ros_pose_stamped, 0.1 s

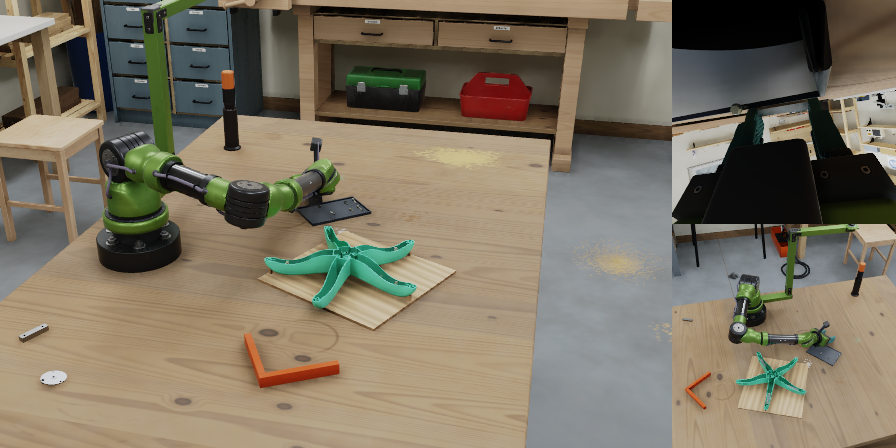R 253 346 20, -43 74 -53, -87 -50 0, 51. Camera 789 -1380 809, -23 87 -44, 97 25 -1
pose: {position: {x: 0.2527, y: 0.3462, z: 0.0202}, orientation: {x: -0.757, y: 0.436, z: 0.421, w: 0.243}}
gripper: {position: 0.0510}

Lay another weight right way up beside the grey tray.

pose: {position: {x: 0.2525, y: 0.3461, z: 0.0198}, orientation: {x: -0.757, y: 0.436, z: 0.421, w: 0.243}}
gripper: {position: 0.0620}
